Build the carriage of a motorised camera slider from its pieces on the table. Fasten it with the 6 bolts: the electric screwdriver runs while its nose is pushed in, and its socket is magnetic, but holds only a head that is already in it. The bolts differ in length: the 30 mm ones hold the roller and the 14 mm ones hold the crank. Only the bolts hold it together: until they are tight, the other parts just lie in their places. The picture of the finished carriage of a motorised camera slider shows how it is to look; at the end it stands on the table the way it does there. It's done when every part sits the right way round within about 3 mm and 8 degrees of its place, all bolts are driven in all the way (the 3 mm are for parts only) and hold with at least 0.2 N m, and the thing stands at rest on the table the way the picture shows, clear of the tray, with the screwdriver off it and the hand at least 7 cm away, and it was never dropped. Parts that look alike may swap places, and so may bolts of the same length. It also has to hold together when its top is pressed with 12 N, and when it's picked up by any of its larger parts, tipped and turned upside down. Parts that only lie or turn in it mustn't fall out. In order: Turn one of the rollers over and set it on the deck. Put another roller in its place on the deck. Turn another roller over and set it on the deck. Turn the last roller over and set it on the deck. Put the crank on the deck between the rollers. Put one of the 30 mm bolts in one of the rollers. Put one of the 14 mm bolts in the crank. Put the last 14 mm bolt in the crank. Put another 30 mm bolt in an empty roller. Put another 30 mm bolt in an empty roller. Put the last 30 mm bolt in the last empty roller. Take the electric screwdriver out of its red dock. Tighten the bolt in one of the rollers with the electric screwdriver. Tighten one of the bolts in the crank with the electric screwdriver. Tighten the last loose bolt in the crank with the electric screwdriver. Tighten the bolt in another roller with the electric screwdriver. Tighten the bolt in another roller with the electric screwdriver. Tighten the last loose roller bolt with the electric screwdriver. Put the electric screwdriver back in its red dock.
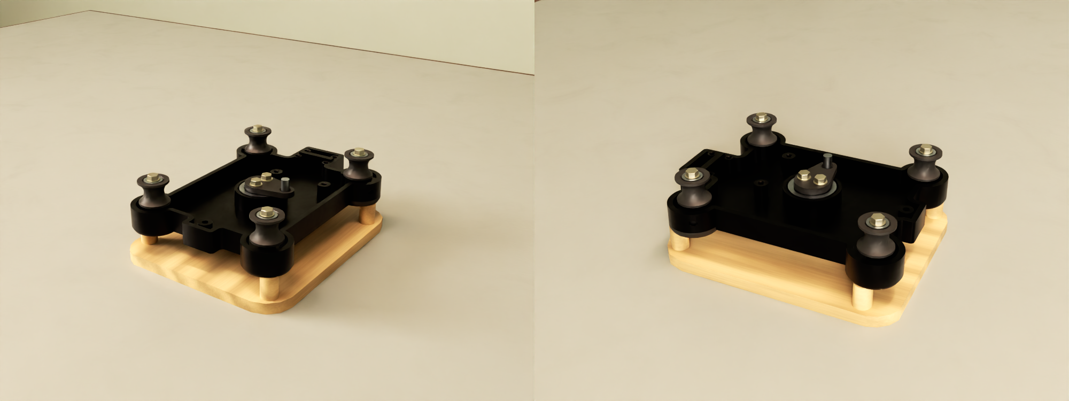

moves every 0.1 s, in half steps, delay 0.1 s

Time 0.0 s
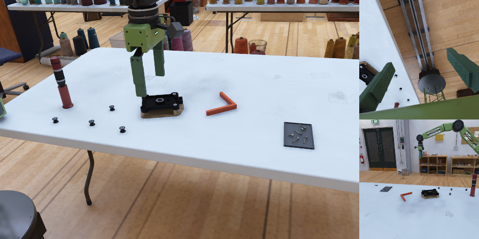C531 R477580422499600499468499405104e371489460

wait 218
R500494500
R500480500e500480500
R500464500e500462500
R500456500e500452500
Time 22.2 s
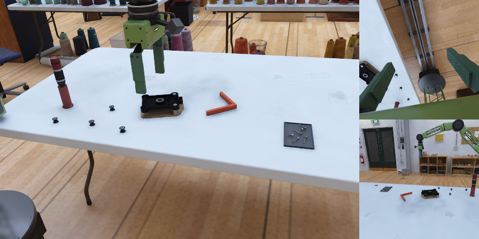C531 R477575422499600499468499405104e371485460

R500464500e500460500
R500476500
R500490500
hold
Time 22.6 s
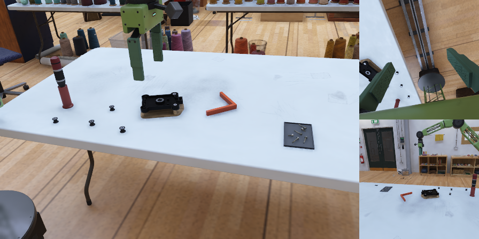C531 R477570422499600499468499405104e371480460

hold
hold
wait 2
B501500502
B505500512
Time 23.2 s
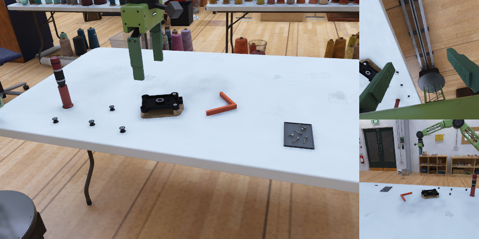C531 R477570422499600499468499405104e371480460

B512500529
B519500546
B524499558
B526498564
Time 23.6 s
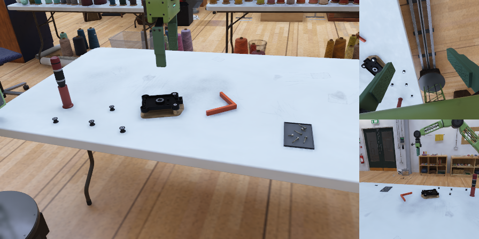C531 R490570444499600499477499403104e378480468

B526497564
B523496558
B518496546
B512497530
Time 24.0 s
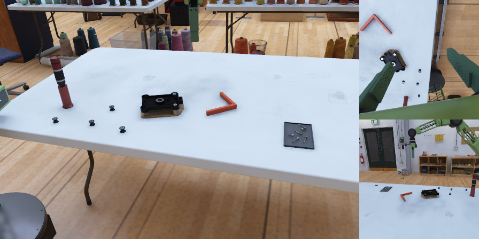C531 R507570486499600499496499400104e393480490

B505498513
hold
hold
hold
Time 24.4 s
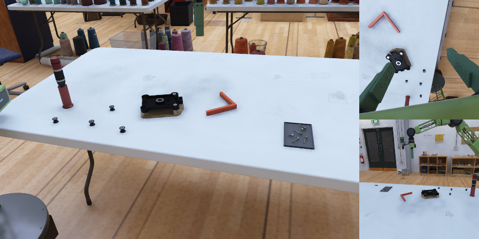C531 R509570494499600499499499400104e396480496

hold
hold
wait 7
R498502501500500500460
R490510501500500500460
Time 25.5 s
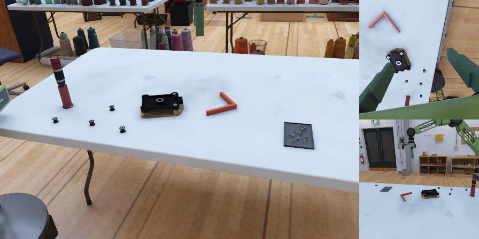C531 R509570494499600499499499400104e396480496

R479522503501500502460
R460540506500500506460
R446558508499500508464
R436570508499502514500
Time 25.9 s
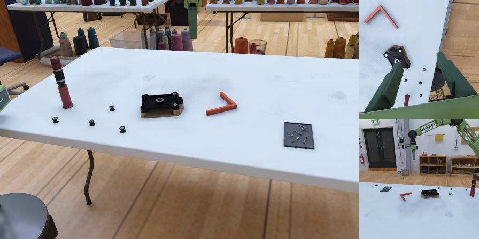C531 R503577495497600499499499400064e394478497

R430574508500502518500
R427580511500502521500
R424578510500502521500
R427578508501502520500
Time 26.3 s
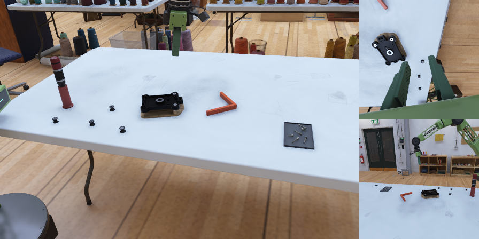C531 R487593497484599499498499400035e394478498

R430576508501502520500
R431576507500502521500
R433578508500500521500
R431578507501500520500
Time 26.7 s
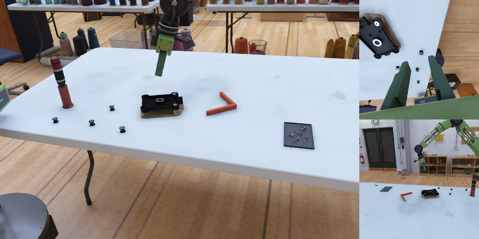C531 R472610499469595500497499400034e397481498

R429576506501502520500
R429574506500502521500
R431576507500502521500
R431574507501502520500
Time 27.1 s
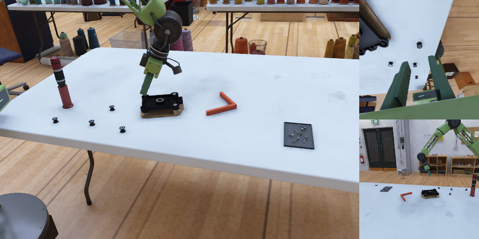C531 R455629500453589501496499400034e405488499

R429572506501502520500
R427574508500502518500
R430576508500502518500
R439574506500500516500
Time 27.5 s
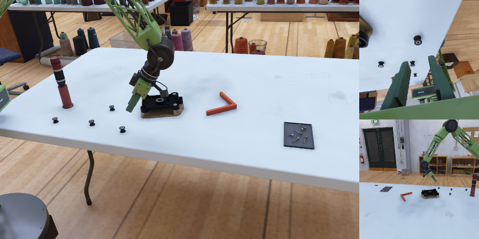C531 R439645502442581502495498400034e412497500

R453572504501500510500
R473556502
R487538501
R498520501
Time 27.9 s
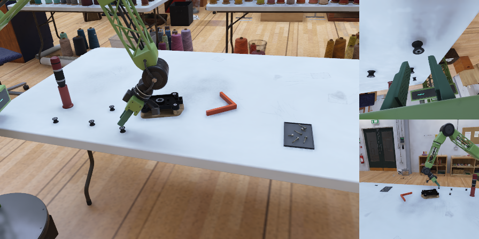C531 R432657502438578502495499400034e417504500

hold
hold
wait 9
R499504498498500501496
R499512496
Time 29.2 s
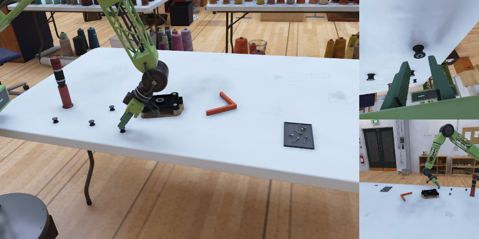C531 R432658503438579502495499400034e418506500

R499520493500500500500
R499522496
R502518499
R501516502
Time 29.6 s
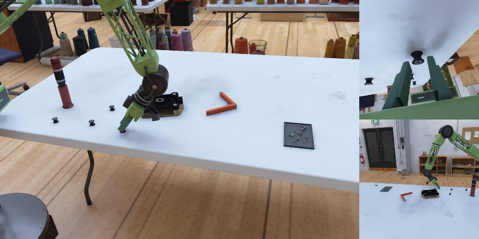C531 R432662501438578502495498400031e420508500

R500512500
hold
hold
R500500500500500500483
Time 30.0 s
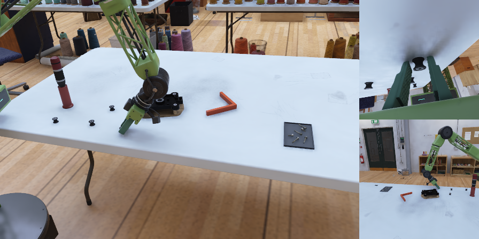C531 R432664502438578502495498400030e421510500

hold
hold
hold
hold
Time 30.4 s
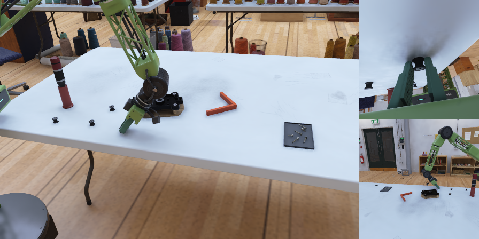C531 R432664502438578502495498400021e421510500

hold
R500496500500500500490
R500490500
R500486500
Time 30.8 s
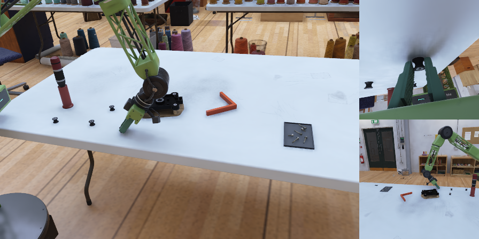C531 R432664502438578502495498400021e421510500

R500484500
R500486500
hold
hold
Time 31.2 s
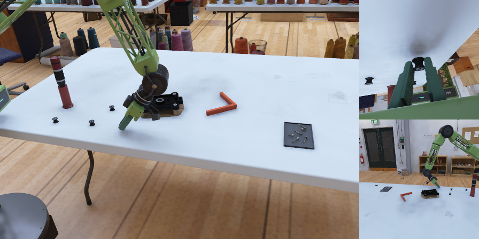C531 R432661502438578502495498400021e420508500

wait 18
R501498502
R510490502
R523482502502500499500
R548484503506494495500
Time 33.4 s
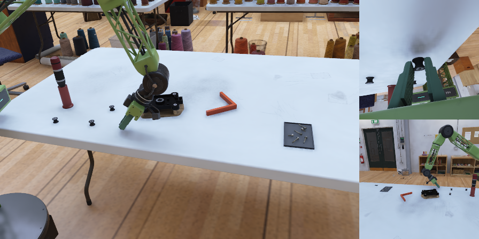C531 R433659502438578502495498400021e419507500

R575492507511488488500
R585498506514482483500
R576498502517478480500
R572500501520476477500
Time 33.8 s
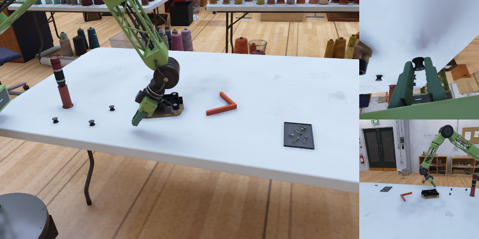C531 R449658503445584503505507400021e420508500

R574502502520478477500
R572502504520478477500
R571504505520476477500
R569504506522476476500
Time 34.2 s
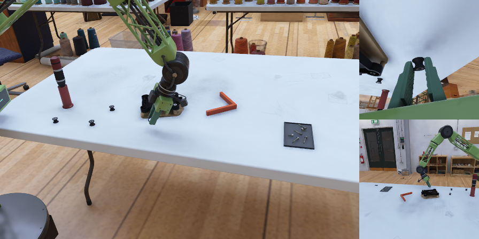C531 R464658504458591508524519405021e421509498

R569504509520478477500
R569504506520478477500
R569506506520476477500
R571504502522478476500
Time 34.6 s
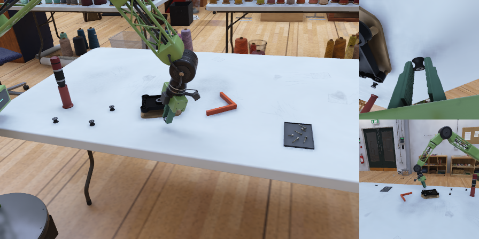C531 R478659505470594515542527413021e422511496

R571502505522478476500
R571500505520478477500
R572500509520476477500
R570500508520476477500
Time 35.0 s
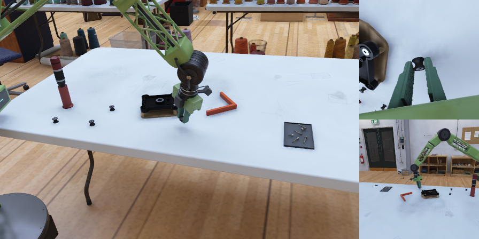C531 R495659507483595527563531428021e425517492

R569500506520478477500
R569500506522478476500
R569502506522478476500
R569500506520478477500
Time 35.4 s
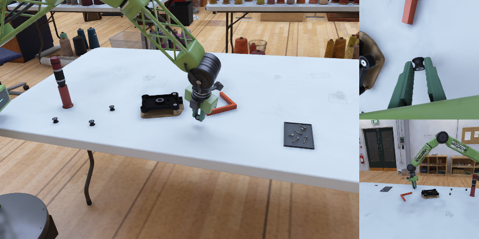C531 R510659508493592539579529446021e429524488

R569500506521478479500
R569502506523476477500
R569502506522476476500
R569500506522478476500
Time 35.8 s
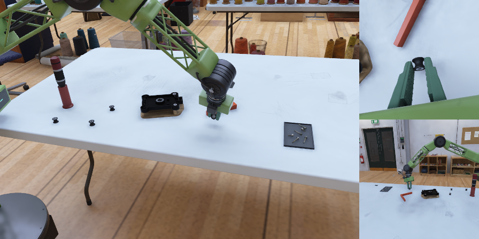C531 R523659509499586550590523462021e433532485

R568500508521478479500
R569500506521478479500
R569500506520478477500
R572504504520482480500
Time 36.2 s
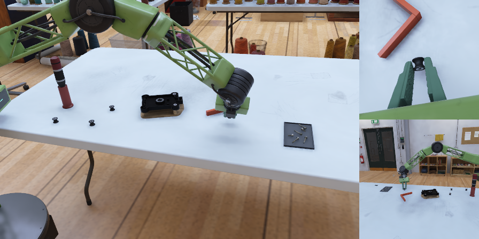C531 R540658511503577564598510484021e440552480

R576512505515486484500
R559522504511490491500
R532532504506496495500
R514526501
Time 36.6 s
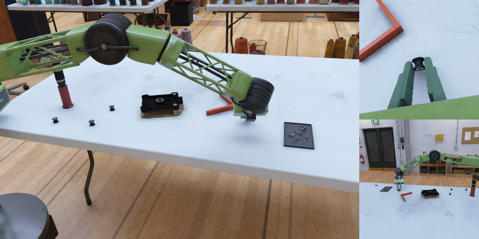C531 R553661512503570571600502494021e445574479

R504514502
hold
hold
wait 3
R500506503498500501515
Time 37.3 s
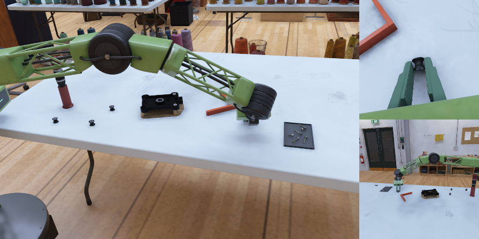C531 R554663512504570572600501494021e446575478

R500506503498500501509
hold
R500504500
hold
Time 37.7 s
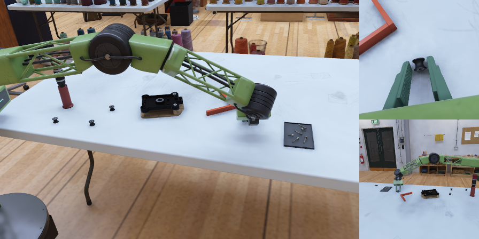C531 R554664512503570571600501494029e446575479

R500496500500502500500
R500484500501504502500
R501480502501512502500
R503486500503524503500
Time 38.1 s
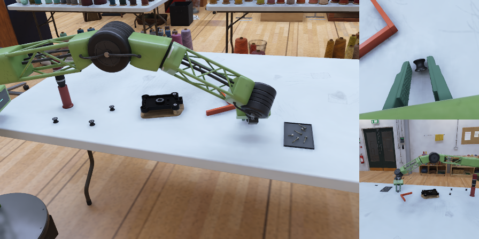C531 R554662512505569572600502491030e445573478

R502492499502534506500
R503498497501538504500
R502498499500538506500
R502498499498536504500
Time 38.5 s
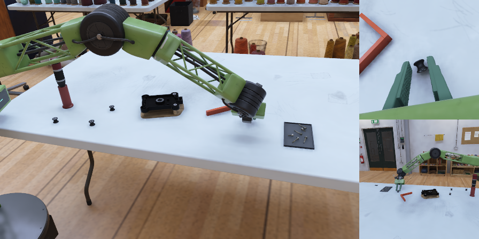C531 R555660512521569570594505467030e443561479

R503498497498538504500
R502496499498538504500
R500498497495538504500
R500500497495538504500
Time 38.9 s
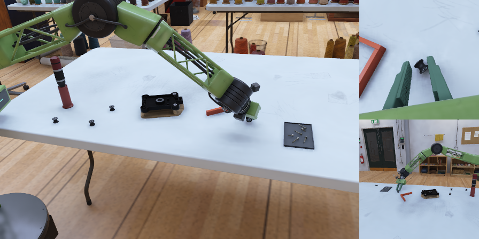C531 R556660511539571559579508439030e438546482

R502498499495538504500
R502500499494536502500
R502498499493536501500
R502496496494538502500
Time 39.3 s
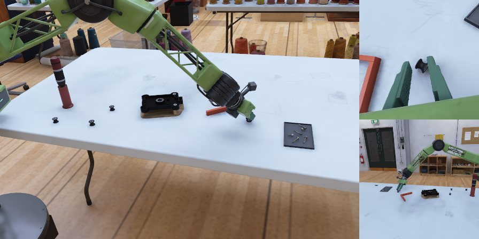C531 R556660511550573546562507422030e436539487

R503498497494538502500
R503500497491538502500
R500500497490538501500
R500498497492538499500
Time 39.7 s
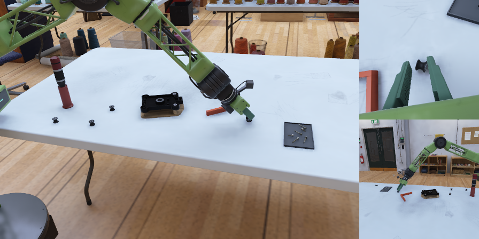C531 R556659510561576524534503406030e433532496

R500496497492538499500
R502496496492538499500
R502498499492536499500
R500500497492538499505
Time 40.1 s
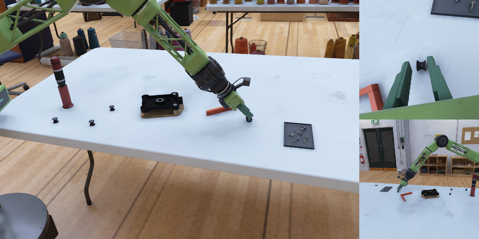C531 R556659509564576505510498401030e432530502

R500500497492538499500
R500498497490538498496
R502496496492538497500
R502496499492538497500
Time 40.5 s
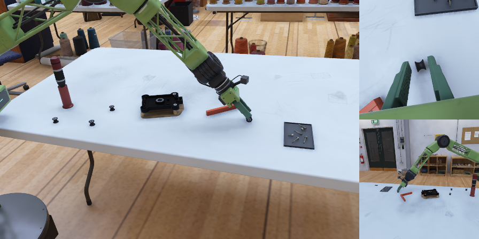C531 R556658508563575482482492402032e432531511

R500498497492538497500
R500498500492536497500
R499498498493536495500
R499498498493538495500
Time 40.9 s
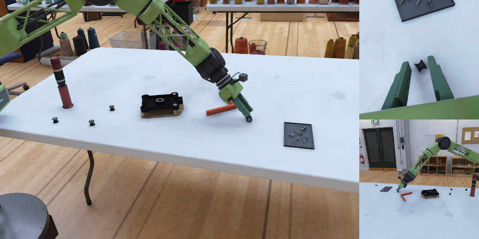C531 R556658507557572461456488411032e433535519

R499498498493538495500
R499498498495538494500
R499500498495538494500
R499498498496538495500
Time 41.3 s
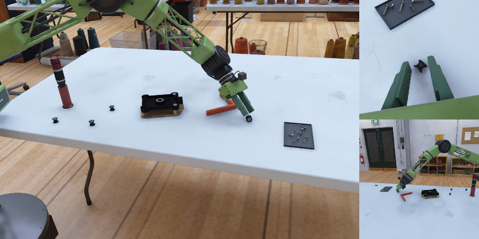C531 R555657507545568442429487430032e436545527

R497500497498538494500
R497500500498538494500
R497502500498538494500
R497502500499538493500
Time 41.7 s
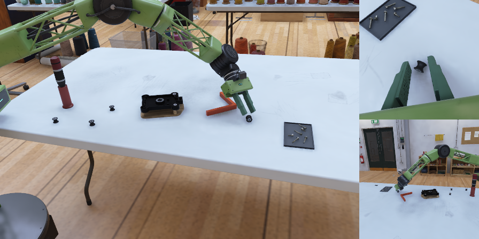C531 R554657507529566430412490454032e439556531

R497502497500536494500
R499502498500536494500
R499504498502538493500
R497504500505538493500
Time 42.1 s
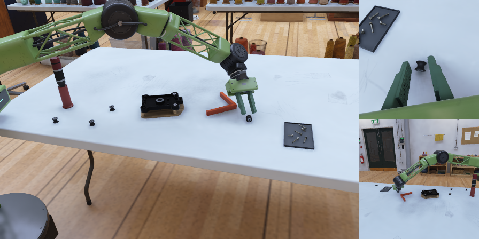C531 R554657507514565426403494476032e442566532

R497502497505536493500
R499504498505532493500
R499508498505524493500
R497512500502514496500
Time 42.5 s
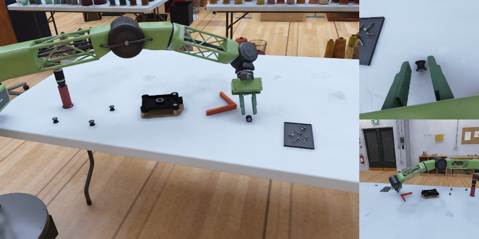C531 R553658507499568427400499501032e445583531

R498510501502508499500
hold
hold
hold
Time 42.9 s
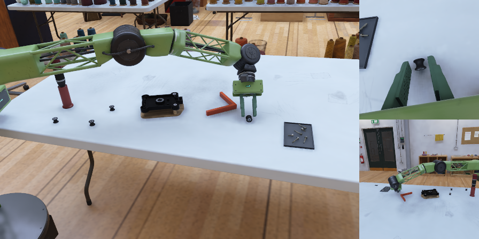C531 R553660507495569428400500507032e446590531

hold
hold
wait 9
R500502497500500500503
R500508497500500500503
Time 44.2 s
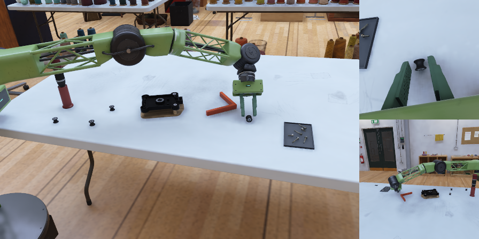C531 R553660507496569428400501507032e446590531

R499516496500500500494
R499518498
R502514499
hold
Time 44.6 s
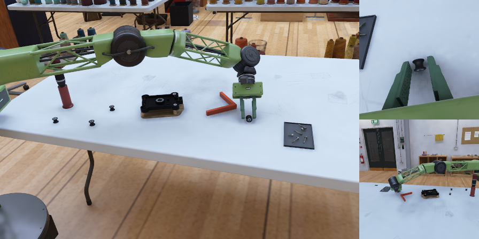C531 R553663506496569428400501507030e446592530

R500504500
R498500501500500500483
hold
hold
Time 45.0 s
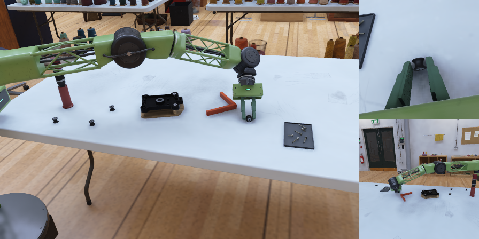C531 R553664506496569428400501507022e446592531

hold
hold
R499496498500500500490
R500490500
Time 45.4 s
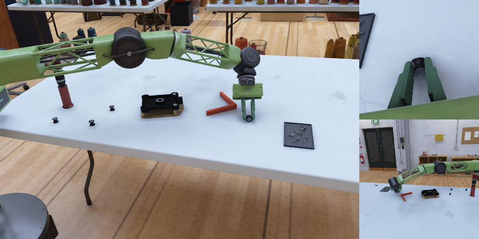C531 R553664506496569428400501507021e446592531

R501484502510500499500
R501484504524500497500
R500484503536500498500
R501488504541500499500
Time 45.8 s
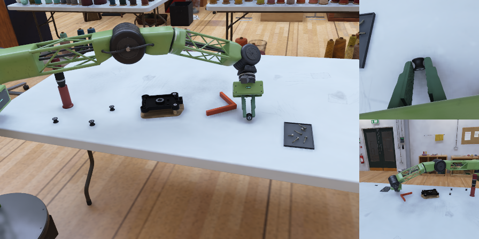C531 R553661507496574433400501506021e445585529

R501496504541500499500
R498496504540500497500
R500500503530500498500
R501500502516500500500
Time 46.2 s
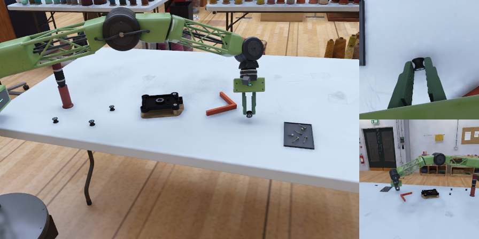C531 R553660507497590457400500506021e445571520

R501502502
hold
hold
hold
